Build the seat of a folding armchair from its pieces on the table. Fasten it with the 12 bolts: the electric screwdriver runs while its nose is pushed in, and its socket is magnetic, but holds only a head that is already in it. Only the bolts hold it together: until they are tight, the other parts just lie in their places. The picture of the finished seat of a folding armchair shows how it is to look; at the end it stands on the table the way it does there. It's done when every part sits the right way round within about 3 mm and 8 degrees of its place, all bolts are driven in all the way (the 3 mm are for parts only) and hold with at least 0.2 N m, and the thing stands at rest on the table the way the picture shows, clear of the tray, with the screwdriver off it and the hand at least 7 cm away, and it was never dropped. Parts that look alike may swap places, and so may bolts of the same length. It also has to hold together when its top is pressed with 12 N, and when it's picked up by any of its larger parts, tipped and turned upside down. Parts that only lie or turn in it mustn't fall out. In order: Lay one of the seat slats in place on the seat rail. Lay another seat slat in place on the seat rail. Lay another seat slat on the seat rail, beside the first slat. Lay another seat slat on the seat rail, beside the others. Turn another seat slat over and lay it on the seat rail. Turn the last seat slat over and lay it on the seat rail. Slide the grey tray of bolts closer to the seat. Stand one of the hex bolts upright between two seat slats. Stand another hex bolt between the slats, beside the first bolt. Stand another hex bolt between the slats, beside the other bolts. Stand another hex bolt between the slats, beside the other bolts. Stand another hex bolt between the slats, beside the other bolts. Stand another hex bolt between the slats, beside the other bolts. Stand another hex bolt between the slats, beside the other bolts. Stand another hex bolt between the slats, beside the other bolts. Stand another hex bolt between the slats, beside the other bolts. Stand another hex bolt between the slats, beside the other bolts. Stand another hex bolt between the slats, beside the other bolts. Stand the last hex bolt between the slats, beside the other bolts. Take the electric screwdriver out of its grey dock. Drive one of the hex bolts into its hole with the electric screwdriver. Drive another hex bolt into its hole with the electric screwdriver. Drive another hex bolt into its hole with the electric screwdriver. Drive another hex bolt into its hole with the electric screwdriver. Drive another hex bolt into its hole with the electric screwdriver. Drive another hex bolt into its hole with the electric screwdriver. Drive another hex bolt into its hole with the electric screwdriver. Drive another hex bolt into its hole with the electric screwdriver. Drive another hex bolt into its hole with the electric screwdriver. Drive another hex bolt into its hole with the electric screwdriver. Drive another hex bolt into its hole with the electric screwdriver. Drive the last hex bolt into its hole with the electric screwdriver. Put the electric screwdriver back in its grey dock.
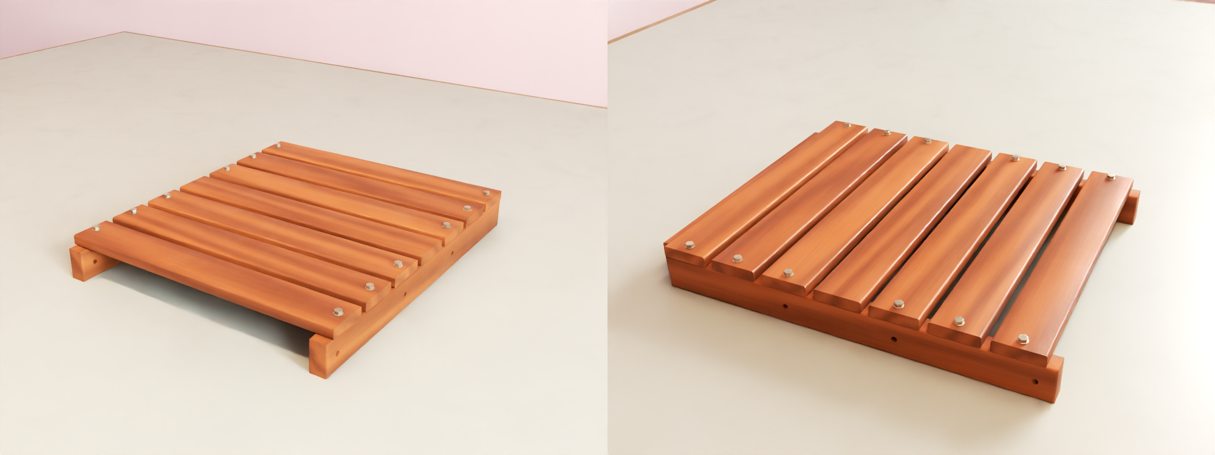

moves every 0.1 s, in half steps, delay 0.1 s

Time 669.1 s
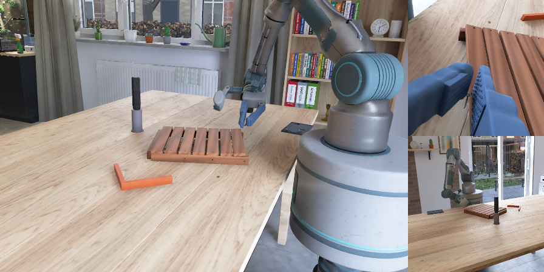C518 R531581523485544411401501517005e560473536

R468514466491476504500
R478516475495486503500
R488514484498494501500
R495508495
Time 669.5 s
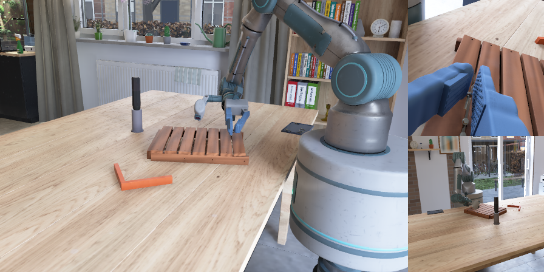C518 R524585516501538408400500499005e551479535

R501504498500500500500
hold
hold
hold
